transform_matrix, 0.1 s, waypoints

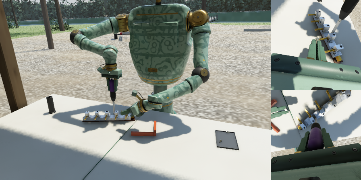R 332 -183 201, 2 -1 -100, 1 -100 1, 33. L 408 -77 98, 0 -89 -46, -100 2 -5, 3. Base. Camera 1300 437 618, -84 -41 -35, -42 91 -4
right matrix: 1.000 0.008 0.018 0.332 0.009 -1.000 -0.009 -0.183 0.018 0.009 -1.000 0.201; gripper: 0.033
left matrix: -0.056 -0.998 0.004 0.408 -0.458 0.022 -0.889 -0.077 0.887 -0.052 -0.459 0.098; gripper: 0.003
base: 0.000 0.000 0.000

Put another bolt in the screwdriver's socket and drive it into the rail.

right matrix: 1.000 0.006 0.016 0.332 0.006 -1.000 -0.007 -0.183 0.016 0.008 -1.000 0.198; gripper: 0.000
left matrix: -0.013 -1.000 0.002 0.410 -0.423 0.003 -0.906 -0.096 0.906 -0.013 -0.423 0.100; gripper: 0.000
